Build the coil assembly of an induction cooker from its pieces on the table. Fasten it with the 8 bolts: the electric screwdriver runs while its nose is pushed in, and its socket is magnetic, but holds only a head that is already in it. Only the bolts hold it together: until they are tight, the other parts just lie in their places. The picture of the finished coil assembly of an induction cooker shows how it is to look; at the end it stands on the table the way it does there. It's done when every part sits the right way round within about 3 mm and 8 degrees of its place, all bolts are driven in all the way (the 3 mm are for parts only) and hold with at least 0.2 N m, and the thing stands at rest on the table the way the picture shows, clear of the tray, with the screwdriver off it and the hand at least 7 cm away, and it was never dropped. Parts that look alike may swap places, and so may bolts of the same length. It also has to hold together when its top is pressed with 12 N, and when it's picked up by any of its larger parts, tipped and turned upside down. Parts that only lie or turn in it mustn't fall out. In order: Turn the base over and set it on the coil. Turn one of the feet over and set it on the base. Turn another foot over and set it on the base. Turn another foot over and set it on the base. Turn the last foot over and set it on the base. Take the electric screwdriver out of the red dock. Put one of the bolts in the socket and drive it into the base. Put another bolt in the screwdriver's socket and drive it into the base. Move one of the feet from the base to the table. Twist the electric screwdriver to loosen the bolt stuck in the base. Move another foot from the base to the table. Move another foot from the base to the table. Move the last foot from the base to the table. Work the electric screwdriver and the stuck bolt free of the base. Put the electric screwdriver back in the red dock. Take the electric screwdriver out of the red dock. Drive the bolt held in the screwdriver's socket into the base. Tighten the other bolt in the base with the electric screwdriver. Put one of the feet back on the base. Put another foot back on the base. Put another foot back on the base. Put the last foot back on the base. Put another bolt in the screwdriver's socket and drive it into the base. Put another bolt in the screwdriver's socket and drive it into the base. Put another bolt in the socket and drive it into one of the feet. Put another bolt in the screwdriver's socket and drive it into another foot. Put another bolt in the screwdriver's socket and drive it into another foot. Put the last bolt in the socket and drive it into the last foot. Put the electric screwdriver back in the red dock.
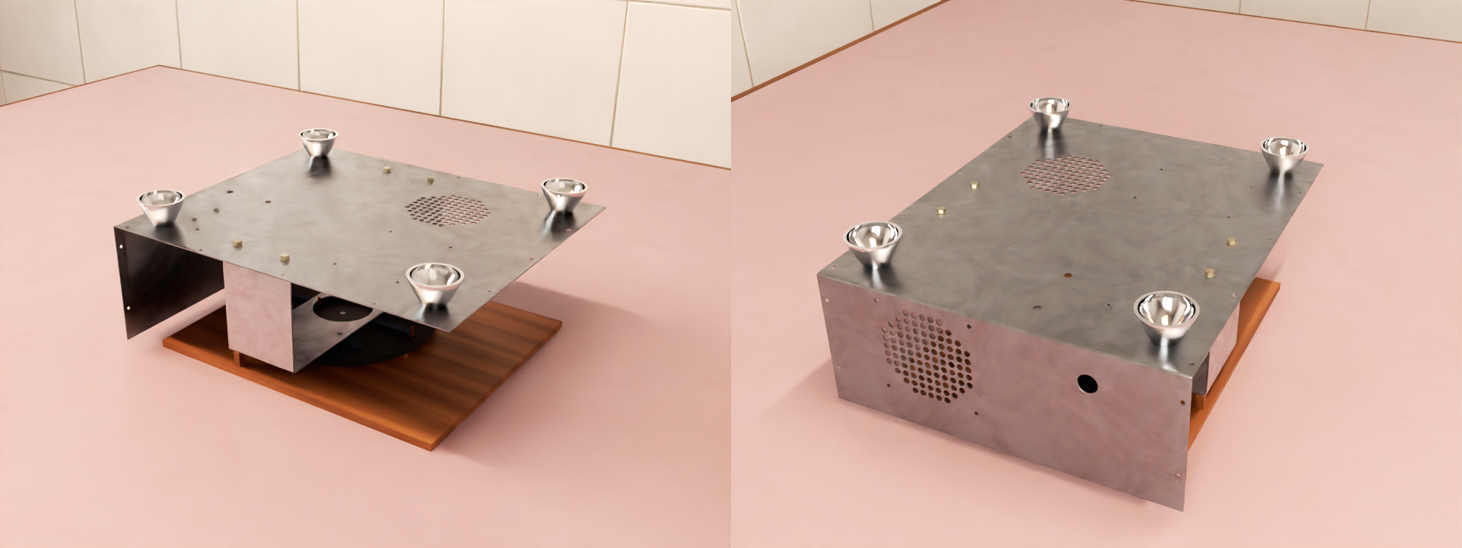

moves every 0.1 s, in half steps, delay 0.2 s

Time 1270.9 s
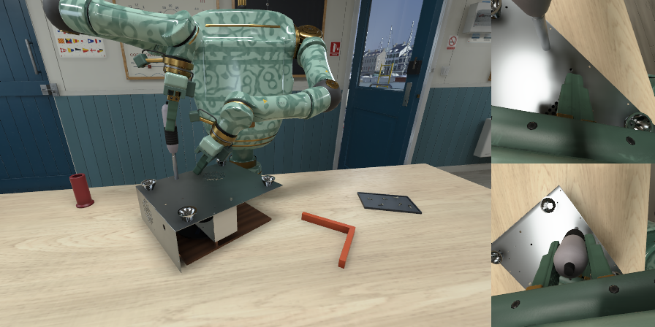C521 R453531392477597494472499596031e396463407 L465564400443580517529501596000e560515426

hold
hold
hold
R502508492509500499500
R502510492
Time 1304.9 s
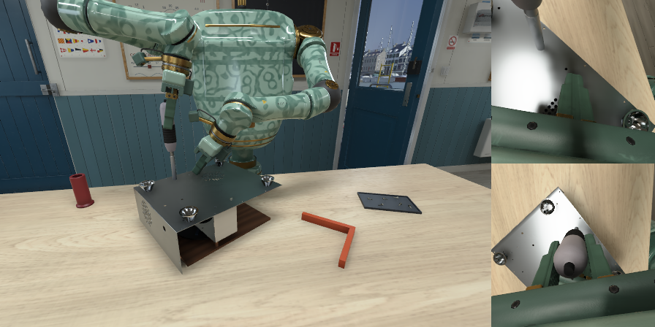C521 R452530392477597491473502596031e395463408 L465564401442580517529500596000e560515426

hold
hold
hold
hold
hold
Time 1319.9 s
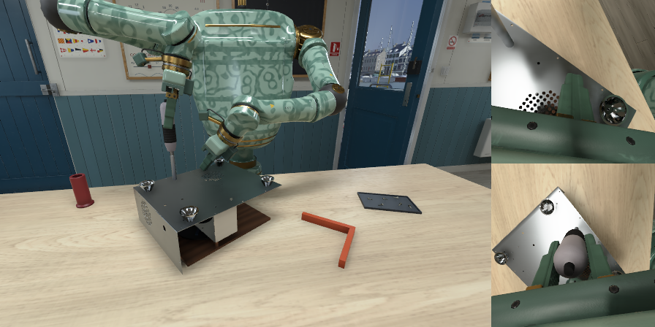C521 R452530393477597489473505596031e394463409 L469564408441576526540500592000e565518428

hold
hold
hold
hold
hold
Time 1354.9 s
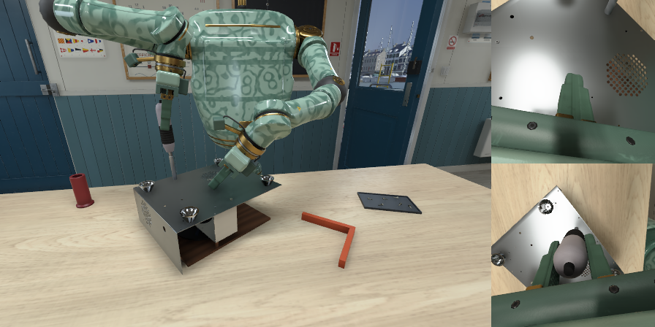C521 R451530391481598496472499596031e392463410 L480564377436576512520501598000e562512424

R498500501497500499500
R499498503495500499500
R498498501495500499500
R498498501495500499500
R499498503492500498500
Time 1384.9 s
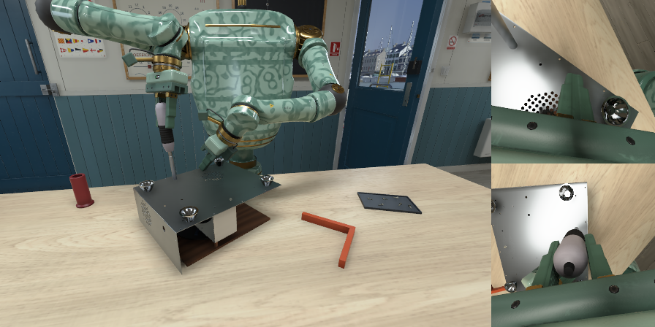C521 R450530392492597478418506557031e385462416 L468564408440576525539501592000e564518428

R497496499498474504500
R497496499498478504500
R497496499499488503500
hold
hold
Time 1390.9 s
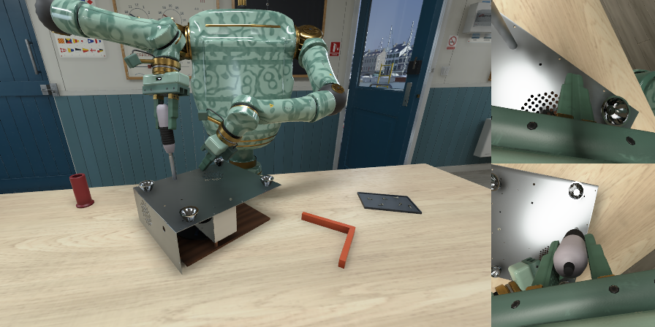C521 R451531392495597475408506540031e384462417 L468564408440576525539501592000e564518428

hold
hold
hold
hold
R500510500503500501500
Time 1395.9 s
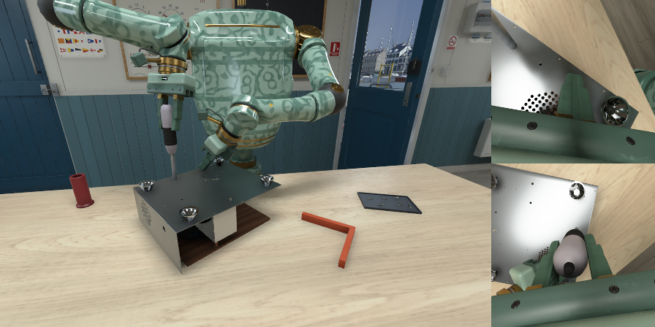C521 R453531391489597479408498540031e390460412 L468564408441577524539501592000e564518428

hold
hold
hold
hold
hold
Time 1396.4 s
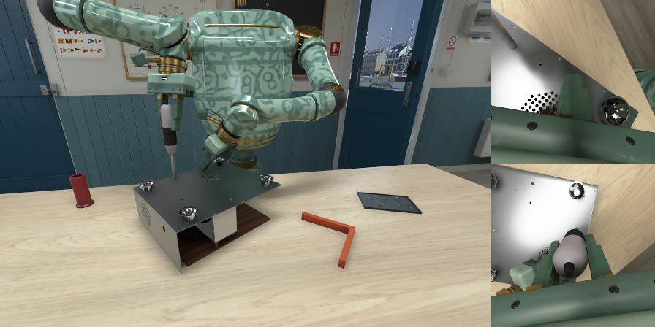C521 R453531391489597479408498540031e390460412 L468564408441577524539501592000e565518428

hold
R506514494
R508514493505498504500
R508516493
R508516493505498504500
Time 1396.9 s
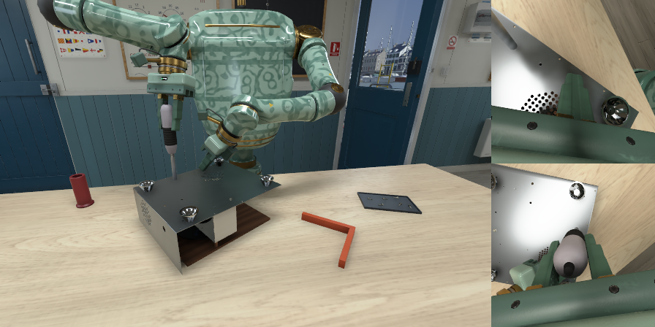C521 R453531390488597480408497540031e391460412 L468564408441577524539501592000e565518428

R509516492
hold
R509516492505498504500
hold
hold
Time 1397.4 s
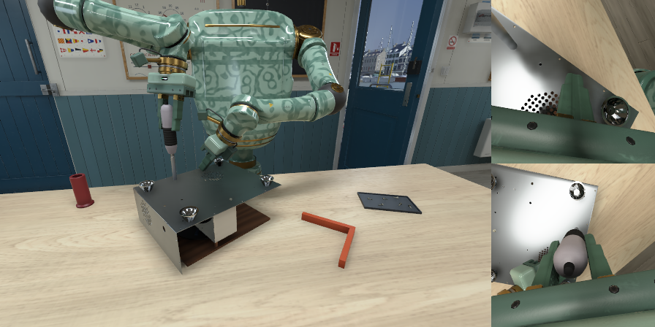C521 R453531390488597481409497540031e391460411 L468564408441577524539501592000e565518428

hold
hold
hold
hold
hold
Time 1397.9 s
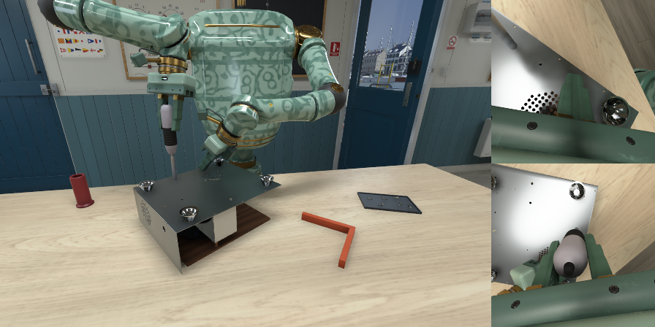C521 R453531390488597481409497540031e391460411 L468564408441577524539501592000e565518428

hold
R511516491
R511516491505498504500
hold
R513514490506498506500
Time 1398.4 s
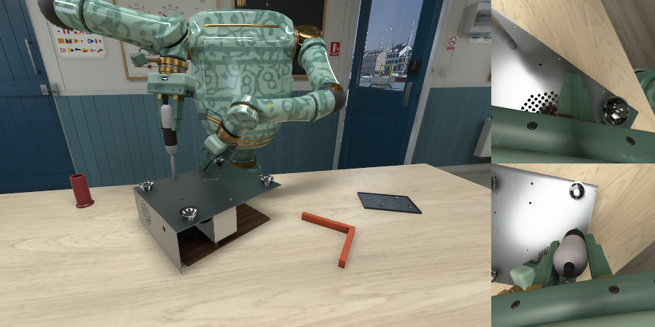C521 R453531390488597481409496540031e392460411 L468564408441577524539501592000e565518428

hold
R513514490
hold
hold
hold
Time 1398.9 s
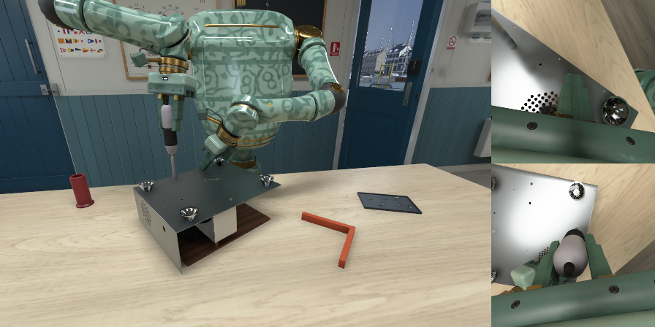C521 R454531390487597482409496541031e392460411 L468564408441577524539501592000e565517428

hold
hold
hold
hold
hold
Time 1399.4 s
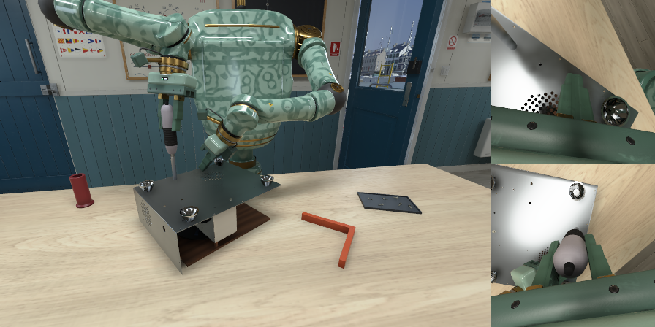C521 R454531390487597482409496541031e392460410 L468564408441577524539501592000e565517428

hold
R514514492
hold
R514514489
R516514488
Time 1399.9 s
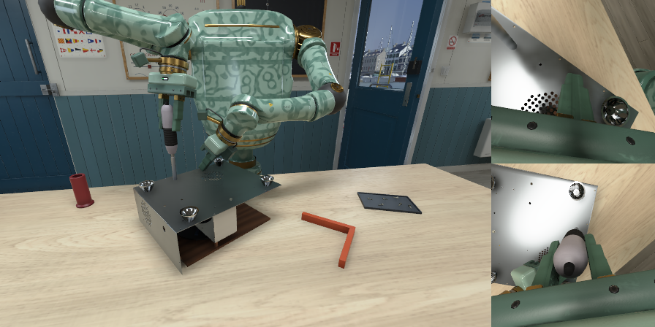C521 R454531390487597481409495541031e392460410 L468564408441577524539501592000e565517428

R516514488505496504500
R518516487
hold
hold
hold
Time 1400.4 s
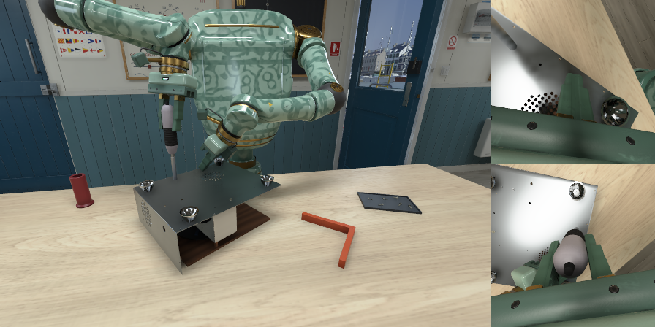C521 R454531390486597482409495541031e393460410 L468564408441577524539501592000e565517428

hold
hold
hold
hold
hold
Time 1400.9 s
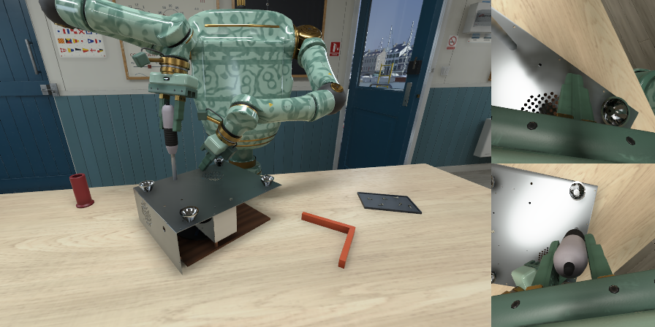C521 R454531390485597482409493540031e394459409 L468564408441577524539501592000e565517428

hold
hold
R513516487504498502500
hold
R513514487
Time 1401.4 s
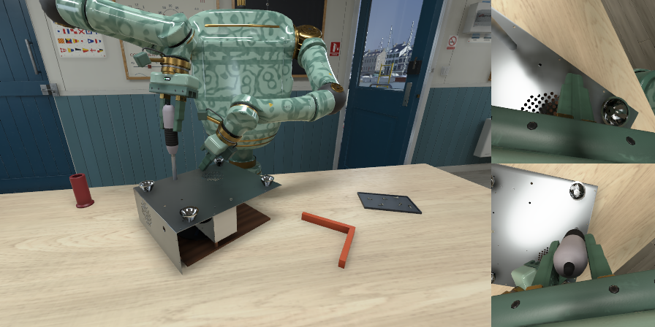C521 R455531389485597483409493541031e394459409 L468564408441577524539501592000e565518428

R513514487504498502500
hold
R509512488503496501500
hold
hold
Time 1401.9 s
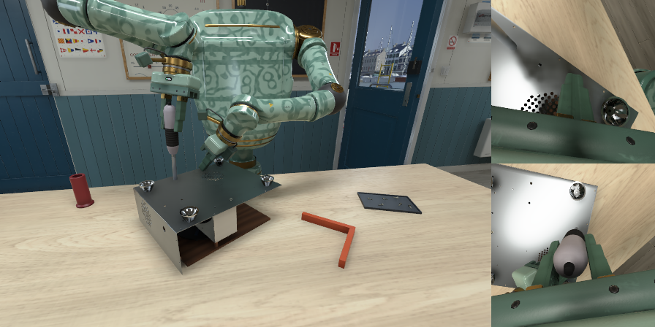C521 R455531389484597484409491540031e396459408 L468564408441577524539501592000e565518428

hold
hold
hold
R510512489
hold
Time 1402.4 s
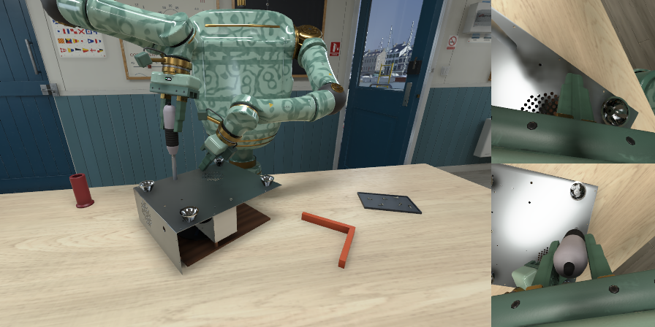C521 R455531389484597484409491540031e396459408 L468564408441577524539501592000e565518428

hold
hold
hold
hold
hold
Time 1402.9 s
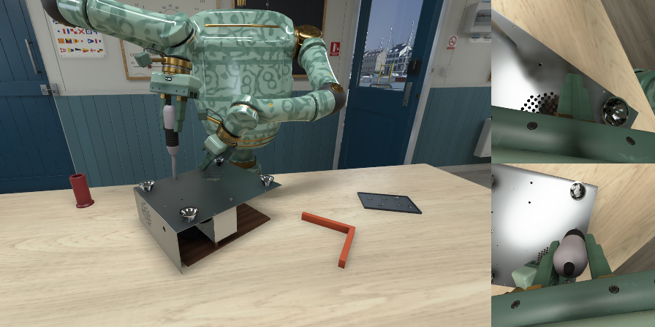C521 R455531389484597484409491540031e396459408 L468564408441577524539501592000e565518428

hold
hold
hold
hold
R510512489501498502500
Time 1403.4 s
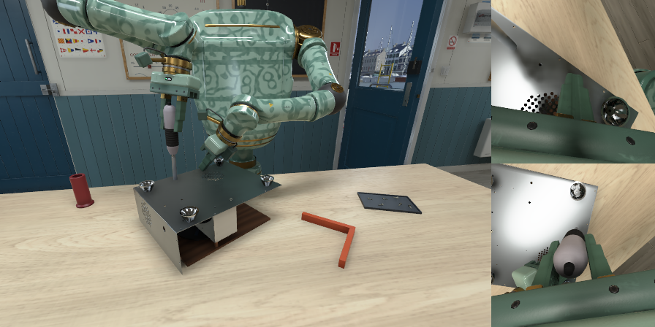C521 R455531389484597484409491540031e395459408 L468564408441577524539501592000e565518428

hold
hold
hold
hold
hold
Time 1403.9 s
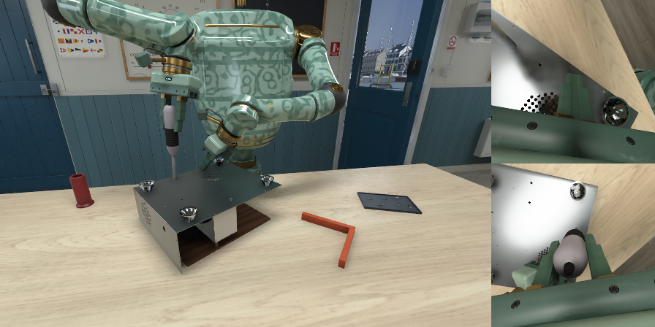C521 R455531389484597484409491540031e396459408 L468564408441577524539501592000e565518428

hold
hold
hold
hold
hold
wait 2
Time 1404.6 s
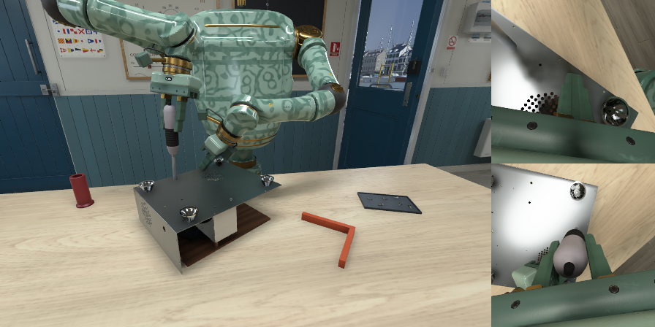C521 R455531389484597484409491540031e396459408 L468564408441577524539501592000e565518428

hold
R510514489
R512514488502498503500
R513514487503498505500
R513516487
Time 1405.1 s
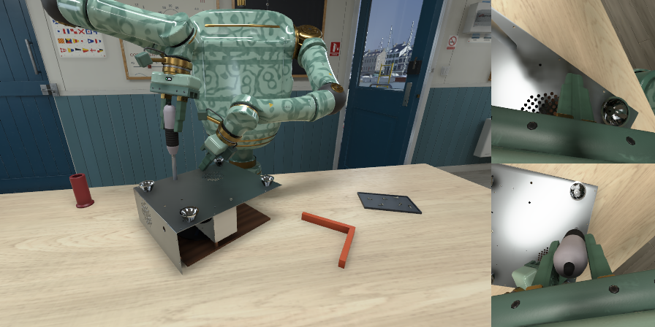C521 R455531389483597484409491540031e396459408 L468564408441577524539501592000e565518428

R515516486504498507500
R515516486
R515516486506496506500
hold
hold
hold
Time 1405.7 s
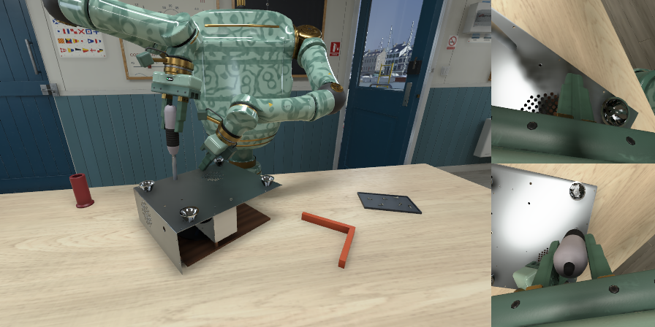C521 R456531389482597485409490541031e397459407 L468564408441577524539501592000e565517428

hold
hold
hold
hold
R515516486504496507500
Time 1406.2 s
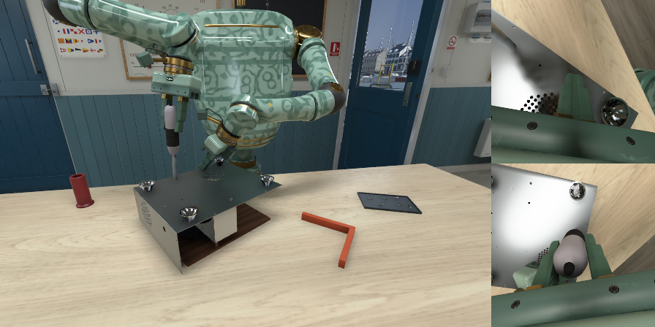C521 R456531389482597485409490541031e397459407 L468564408441577524539501592000e565517428

hold
hold
R513516487504498507500
R513516487504502507500
R513516487504506507500
R513516487504508507500
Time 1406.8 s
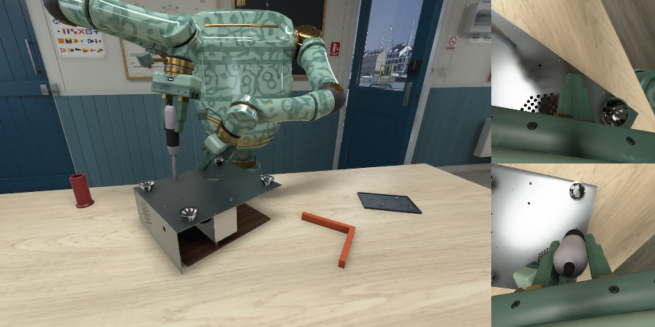C521 R456531389482597485410490542031e398459407 L468564408441577524539501592000e565517428

R513514487504510507500
R512514486504510507500 L501520502
R512514486503508505500 L500520500
hold
hold
